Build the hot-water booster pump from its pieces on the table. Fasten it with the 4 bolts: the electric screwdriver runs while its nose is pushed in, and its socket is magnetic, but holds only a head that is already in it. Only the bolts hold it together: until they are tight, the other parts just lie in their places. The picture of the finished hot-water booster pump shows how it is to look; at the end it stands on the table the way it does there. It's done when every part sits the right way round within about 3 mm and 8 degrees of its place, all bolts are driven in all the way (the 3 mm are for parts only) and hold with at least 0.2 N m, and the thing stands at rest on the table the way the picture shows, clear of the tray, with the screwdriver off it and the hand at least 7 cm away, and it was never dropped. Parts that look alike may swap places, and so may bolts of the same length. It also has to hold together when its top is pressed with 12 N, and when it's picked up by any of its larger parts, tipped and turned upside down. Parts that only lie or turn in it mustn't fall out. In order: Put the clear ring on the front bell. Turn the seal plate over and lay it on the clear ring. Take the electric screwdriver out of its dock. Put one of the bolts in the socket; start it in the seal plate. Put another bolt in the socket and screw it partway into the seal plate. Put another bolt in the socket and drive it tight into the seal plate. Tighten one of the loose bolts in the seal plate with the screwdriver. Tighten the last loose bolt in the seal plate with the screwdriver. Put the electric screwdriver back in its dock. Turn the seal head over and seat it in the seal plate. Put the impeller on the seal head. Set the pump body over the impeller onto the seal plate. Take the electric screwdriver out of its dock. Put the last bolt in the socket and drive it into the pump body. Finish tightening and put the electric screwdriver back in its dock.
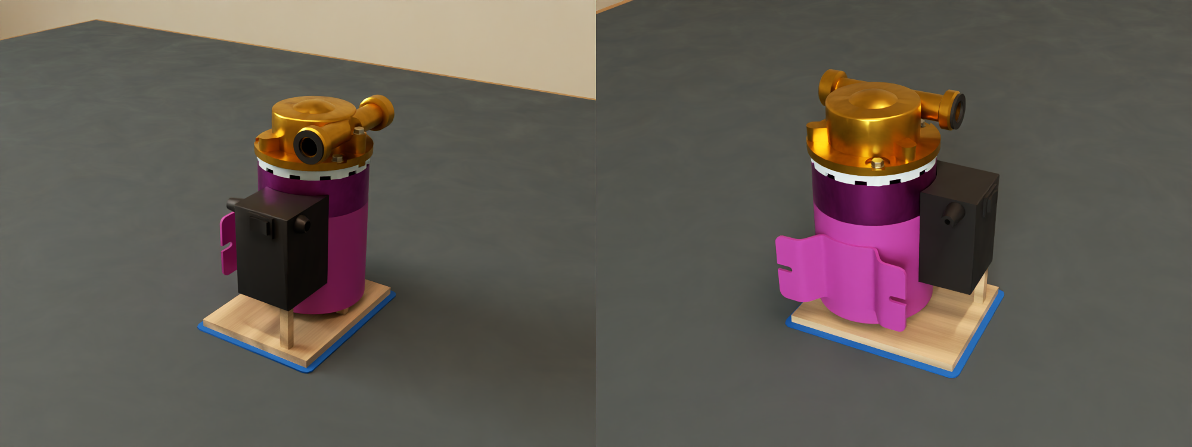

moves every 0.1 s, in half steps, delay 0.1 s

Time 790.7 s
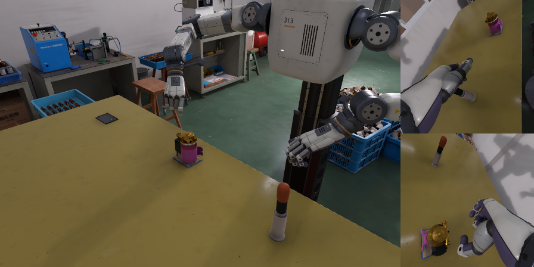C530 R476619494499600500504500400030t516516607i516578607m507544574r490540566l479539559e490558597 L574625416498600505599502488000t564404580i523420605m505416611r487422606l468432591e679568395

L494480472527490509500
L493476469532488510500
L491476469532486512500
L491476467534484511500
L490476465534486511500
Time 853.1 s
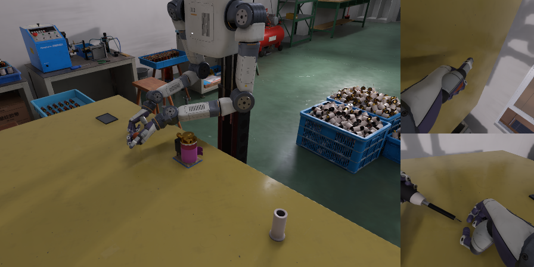C530 R417678551513579440402500478004t517533606i518561607m506543574r490540566l479539559e494623640 L413647505404475486515414549000t566405580i522450583m505452582r488456579l470448578e541626536

hold
hold
hold
hold
hold
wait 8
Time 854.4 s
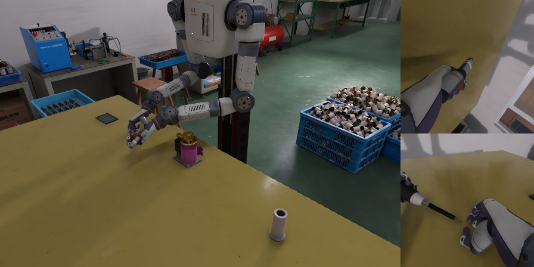C530 R417678551513579440402500478004t517533606i518561607m506543574r490540566l479539559e494623640 L413647505404475486515414549000t566405580i522450583m505452582r488456579l470448578e541626536

hold
hold
hold
hold
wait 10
R500498500 L500490500
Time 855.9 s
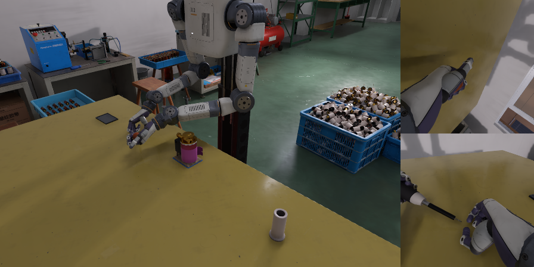C530 R417678551513579440402500478004t517533606i518561607m506543574r490540566l479539559e494623640 L413647505404475486515414549000t566405580i522450583m505452582r488456579l470448578e541626536

R500490500e498500507 L499472502
R500480500e494500514 L498454509497504503500e509496466
R499470504e489500522 L500442523489514507500e519492447
R499466511502500501500e488498530 L503440534484522509500
R498464523505500503500e484496542 L503448543480528512500
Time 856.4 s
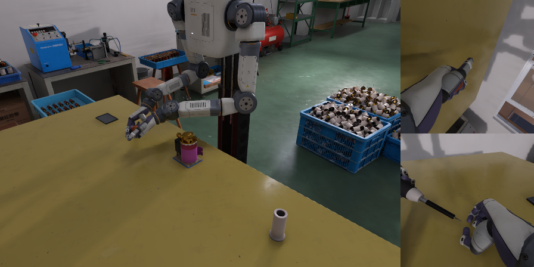C530 R417673552513579441402500478004t517533606i518561607m506543574r490540566l479539559e493623644 L413636509405471495522418553000t566405580i522450583m505452582r488456579l470448578e545624528

R496466536509498502500e476494554 L501452548478530512500
R493470550509496502500e467490569 L501458548478530512500
R495474555511496503500e457484578 L501458548477530515500
R496478555512496505500e456480581 L503462547477530515500
R496480555512498505500 L503460547478530512500
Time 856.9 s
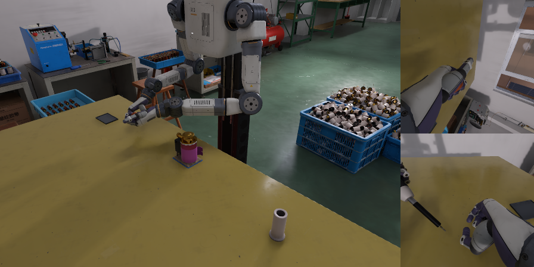C530 R415665564512585448403499476004t517533606i518561607m506543574r490540566l479539559e485620661 L414625522412461526547434559000t566405580i522450583m505452582r488456579l470448578e549623524

R497482557513496503500 L503458547477530513500
R499482558513496503500 L502458545477530513500
R505480557516496504500 L501464548478530512500
R514480552518496505500e505478540 L499462548477530513500
R524482543521496507500 L499460550477532513500
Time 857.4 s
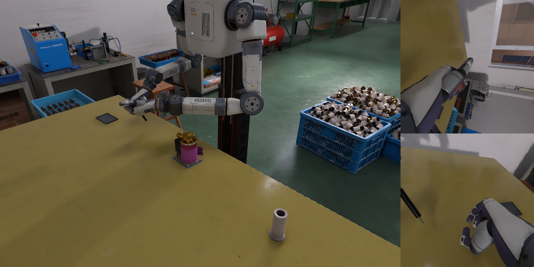C530 R416661579510591460404499473004t517533606i518561607m506543574r490540566l479539559e484614673 L415615536427460556568452555000t566405580i522450583m505452582r488456579l470448578e548622519

R534488532521494507500 L499458548477530513500
R543488519521494507500 L500456546477530513500
R549490511521494507500 L500456546477530513500
R551492505520496505500 L500456546477530513500
R551494498520496505500e534498487 L499458548479530514500
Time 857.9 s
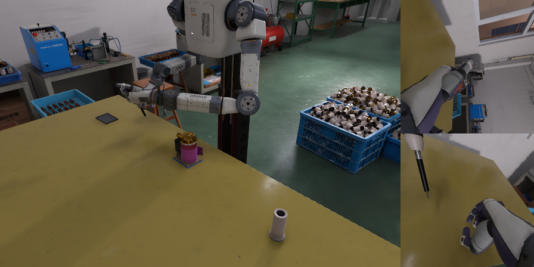C530 R426658585506597476405498469004t517533606i518561607m506543574r490540566l479539559e490611675 L415605547447466578585470544000t566405580i522450583m505452582r488456579l470448578e543620513

R550496494518496505500e517498495 L499460548478530512500
R546496495516496506500e506498500 L499462548477530513500r500500496
R543496497514496505500 L501460548475530513500e458480474
R540494495513496503500e501500498 L501458549477530513500
R536494494511496503500e494502500 L503458547478528512500
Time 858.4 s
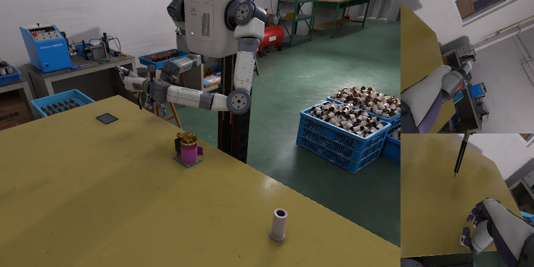C530 R437657584502600490406499466004t517533606i518561607m506543574r490540566l479539559e496611673 L416595561474478594596488524000t566405580i522450583m505452582r488456578l470448578e534616507

R528496496511496503500 L501464541480524512500r500500496
R524498497509498502500e506502492 L499470535484520509500
R520498497507498502500 L502476529486516508500i500501497
R518500497505498503500e496502499 L503480524489514505500
R514500498504500501500 L501482518491510505500
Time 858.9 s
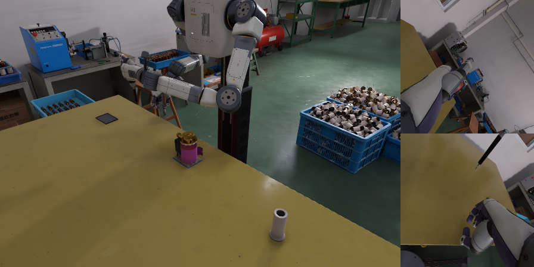C530 R444656584500600499407499463004t517533606i518561607m506543574r490540566l479539559e496611672 L418588571495492600600499505000t566405580i522450583m505452582r488456578l470448578e522610502

R506500500 L501490510i500501496
Re494500502 L501496502496502501500
Lm500501496
Ll500501499
L500500500498500501500r500500496
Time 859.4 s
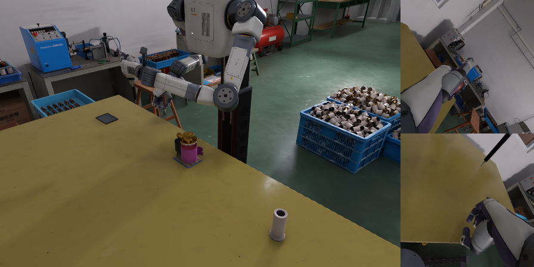C530 R445656584500600500407500464004t517533606i518561607m506543574r490540566l479539559e495611672 L418587572497494600600500503000t566405580i522450583m505453582r488456578l470448578e520609501

B500502500
B500509500
Lr500500496 B499519501
B499531501
B500542501
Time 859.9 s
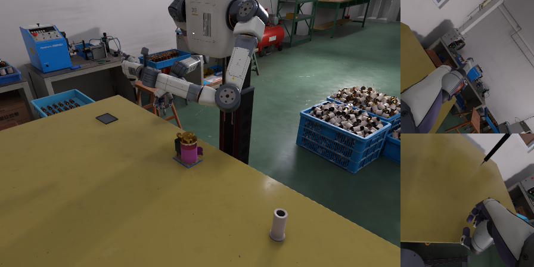C530 R448656581500600500407500464004t517533606i518561607m506543574r490540566l479539559e497611670 L420587569497495600600500503000t566405580i522450583m505453582r488457578l470449578e523609499

B500551501
B499559502
B499564502
Lr500500496 B499569502
B499571502
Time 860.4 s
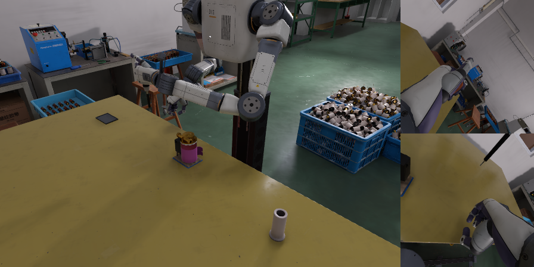C530 R470656556500600500407500463004t517533606i518561607m506543574r490540566l479539559e520611645 L443587544497494600600500503000t566405580i522451583m505453582r488457578l470449578e546609474

B500570502
B500570502
B500567501
B500560501
B500554501
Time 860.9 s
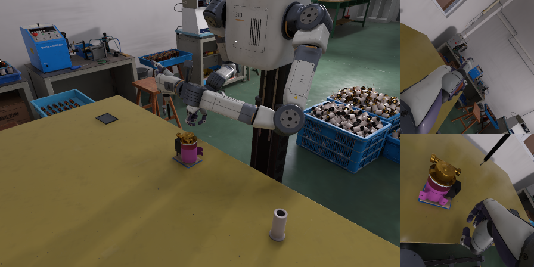C530 R492656532500600500407500463004t517533606i518561607m506543574r490540566l479539559e538611623 L465587519496494600600500504000t566405580i522451583m505453582r488457578l470449578e566609453

B500547502
B500537501
B500526501
B500514500
L496500507
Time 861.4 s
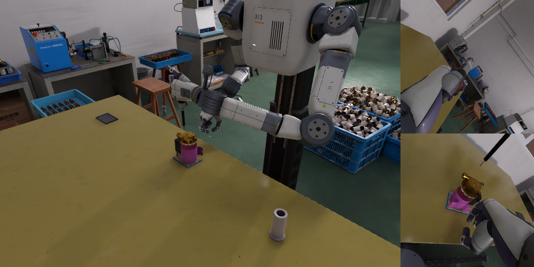C530 R506656516499600500407500462004t517533606i518561607m506543574r490540566l479539559e554612606 L479587504496494600600501504000t566405580i522451583m505453582r488457578l470449578e582609435

hold
hold
hold
hold
hold
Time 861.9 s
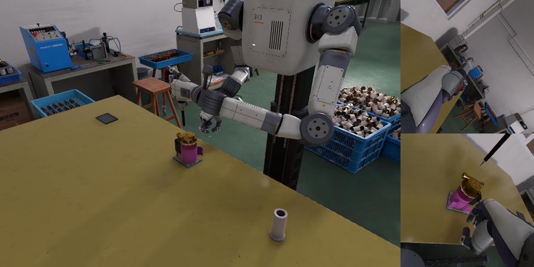C530 R505656517500600500407500462004t517533606i518561607m506543574r490540566l479539559e554611606 L478587505496494600600500504000t566405580i522451583m505453582r488457578l470449578e582609435

hold
hold
hold
hold
hold
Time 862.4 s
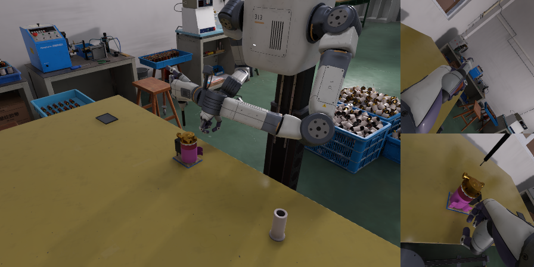C530 R506656517500600500407500462004t517533606i518561607m506543574r490540566l479539559e554611606 L478587505496494600600500504000t566405580i522451583m505453582r488457578l470449578e582609435

hold
hold
R499500502 L497502505
R497500505 L491506511
R494500508 L489516513
R494500508 L492526510
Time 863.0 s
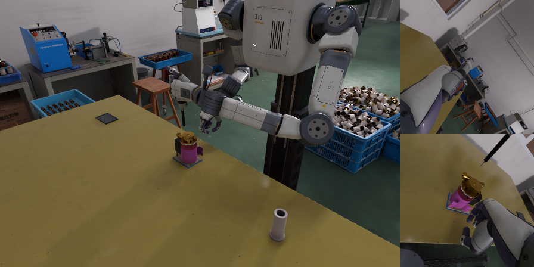C530 R505656517500600500407500462004t517533606i518561607m506543574r490540566l479539559e554611607 L478587506496494600600500504000t566405580i522451583m505453582r488457578l470449578e581609436

R496500507 L497530505
R497500505 L501524502
R497500503 L500516500
hold
L500500500
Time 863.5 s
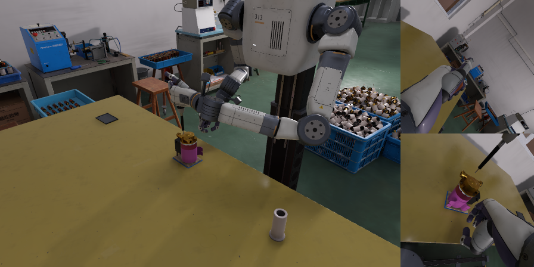C530 R504656519500600500407500462004t517533606i518561607m506543574r490540566l479539559e553611608 L477594507496494600600500504000t566405580i522451583m505453582r488457578l470449578e582612440

hold
hold
hold
hold
hold
hold
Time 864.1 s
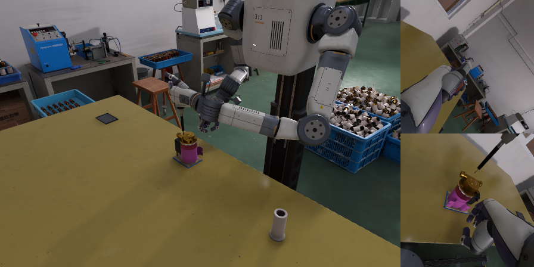C530 R504656519500600500407500462004t517533606i518561607m506543574r490540566l479539559e553611608 L477594507496494600600500504000t566405580i522451583m505453582r488457578l470449578e582612440

hold
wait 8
L501506502499500502500
L502518501500500506500
L504524499
L501520498501498504500
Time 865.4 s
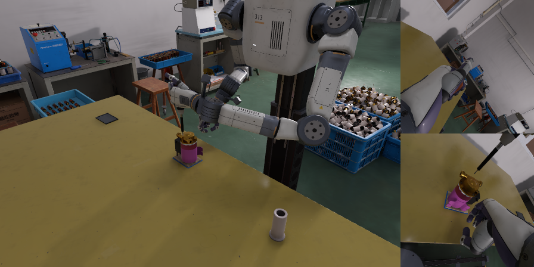C530 R504656519500600500407500462004t517533606i518561607m506543574r490540566l479539559e553611608 L477596507496494600600503504000t566405580i522451583m505453582r488457578l470449578e583614443

L501512498
hold
hold
hold
hold
hold
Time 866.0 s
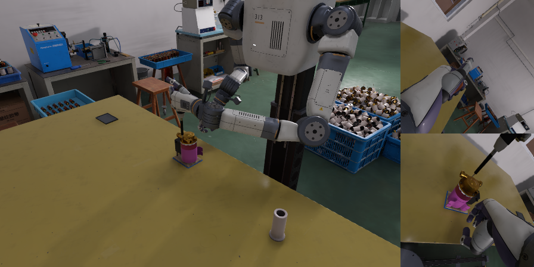C530 R504656519500600500407500462004t517533606i518561607m506543574r490540566l479539559e553611608 L477598507495493600600504505000t566405580i522451583m505453582r488457578l470449578e584615445

hold
hold
hold
hold
hold
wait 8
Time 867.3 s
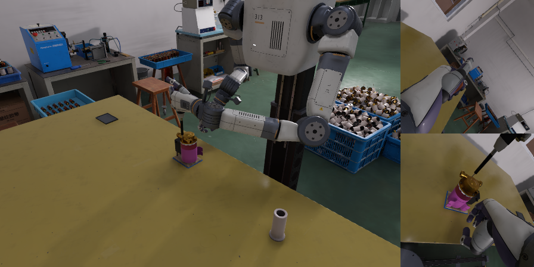C530 R504656519500600500407500462004t517533606i518561607m506543574r490540566l479539559e553611608 L477598507495493600600504505000t566405580i522451583m505453582r488457578l470449578e584615445

Lr500500496
hold
hold
hold
Lm500500496
hold
hold
Li500501496
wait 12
L501502502
L502506501
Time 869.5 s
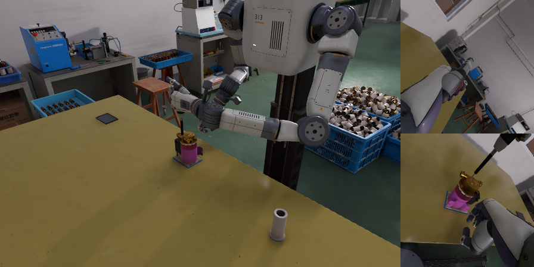C530 R504656519500600500407500462004t517533606i518561607m506543574r490540566l479539559e553611608 L477598507495493600600504505000t566405580i522451582m505453581r488457578l470449578e584615445

L502508499
L499508498
L499508498
L500506500
L500506500
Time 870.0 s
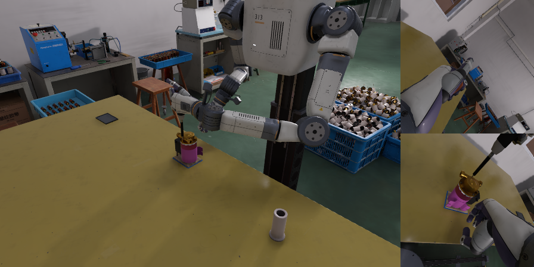C530 R504656519500600500407500462004t517533606i518561607m506543574r490540566l479539559e553611608 L477600507495493600600504505000t566405580i522451582m505453581r488457578l470449578e584615446

L500504500
L500504500
L500502500
L500504500
hold
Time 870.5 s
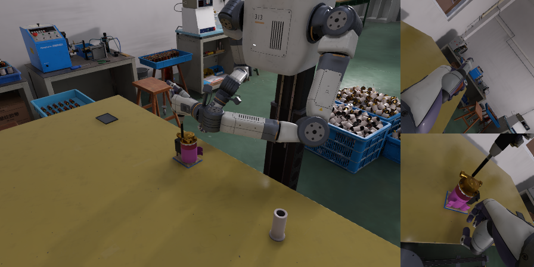C530 R504656519500600500407500462004t517533606i518561607m506543574r490540566l479539559e553611608 L477601507495493600600504505000t566405580i522451582m505453581r488457578l470449578e584616447

L500504500
hold
L500500500
hold
hold
hold
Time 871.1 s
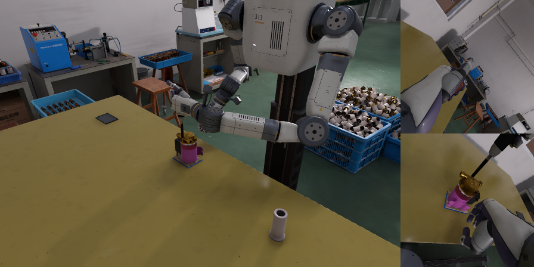C530 R504656519500600500407500462004t517533606i518561607m506543574r490540566l479539559e553611608 L477602507495493600600504505000t566405580i522451582m505453581r488457578l470449578e584616447

hold
hold
hold
hold
hold
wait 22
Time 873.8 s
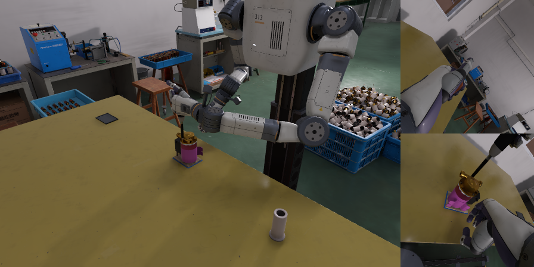C530 R504656519500600500407500462004t517533606i518561607m506543574r490540566l479539559e553611608 L477602507495493600600504505000t566405580i522451582m505453581r488457578l470449578e584616447

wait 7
L501500502
hold
L502500501
L502500501r500500496
hold
L501502502
hold
L501500502
hold
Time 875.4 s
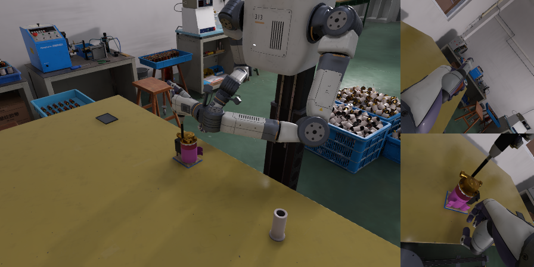C530 R504656519500600500407500462004t517533606i518561607m506543574r490540566l479539559e553611608 L478602507495494600600504505000t566405580i522451582m505453581r488457578l470449578e584616447

hold
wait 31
L500502500
L502504499
L502506499
L501508498
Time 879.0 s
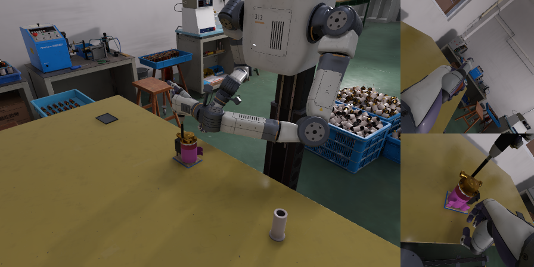C530 R504656519500600500407500462004t517533606i518561607m506543574r490540566l479539559e553611608 L478602507495494600600504505000t566405580i522451582m505453581r488457578l470449578e585616447

hold
hold
L499506498499500498500
L499508498
hold
hold
